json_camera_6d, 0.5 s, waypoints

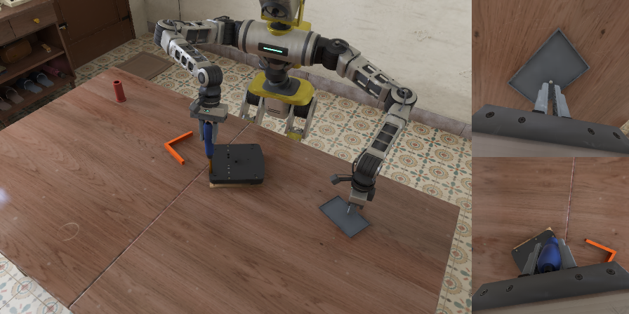R -91 -63 1169, -7 86 50, -96 -19 19, 30. L 388 173 1186, -1 71 71, 38 -65 66, 10. Base. Camera 1748, 1 -71 -70
{"right": {"position": [-0.091, -0.063, 1.169], "rotation": [-0.258, 0.466, -0.846, -0.964, -0.187, 0.191], "gripper": 0.030}, "left": {"position": [0.388, 0.173, 1.186], "rotation": [-0.923, -0.277, 0.266, 0.384, -0.649, 0.656], "gripper": 0.010}, "base": [0.000, 0.000, 0.000]}

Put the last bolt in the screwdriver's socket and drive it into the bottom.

{"right": {"position": [-0.091, -0.060, 1.172], "rotation": [-0.257, 0.467, -0.846, -0.964, -0.188, 0.189], "gripper": 0.000}, "left": {"position": [0.377, 0.180, 1.195], "rotation": [-0.986, 0.066, 0.151, 0.063, -0.698, 0.713], "gripper": 0.010}, "base": [0.000, 0.000, 0.000]}
